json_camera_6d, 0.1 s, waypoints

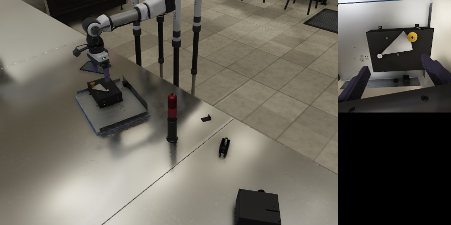R -307 -173 1304, 1 76 65, -65 -49 58, 94. Base. Camera 856, 0 -77 -64
{"arm": {"position": [-0.307, -0.173, 1.304], "rotation": [-0.757, 0.429, -0.492, -0.653, -0.487, 0.580], "gripper": 0.094}, "base": [0.000, 0.000, 0.000]}

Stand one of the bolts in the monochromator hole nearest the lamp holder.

{"arm": {"position": [-0.311, -0.179, 1.311], "rotation": [-0.757, 0.439, -0.484, -0.653, -0.488, 0.579], "gripper": 0.094}, "base": [0.005, 0.007, 0.000]}
